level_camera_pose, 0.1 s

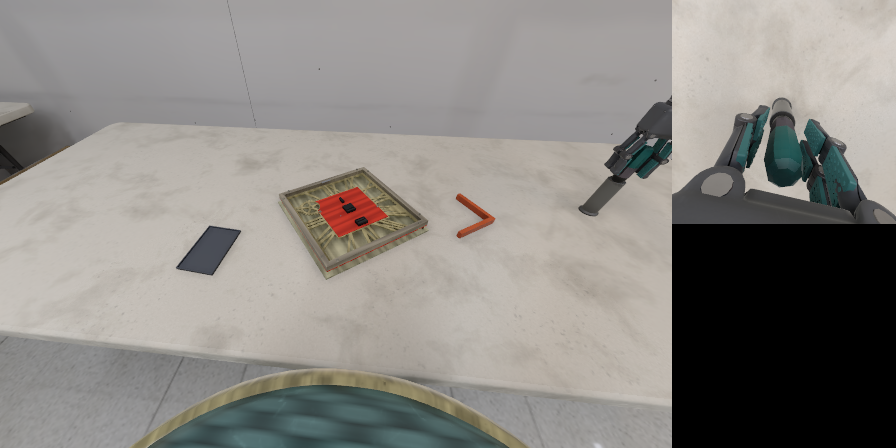R 761 347 567, -2 100 -2, -96 -2 27, 48. Base. Head 6 44. Camera 1262, 0 70 71, 100 0 0
R690587392498600498404498527048 B500500500 E500500

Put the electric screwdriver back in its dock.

R690584392
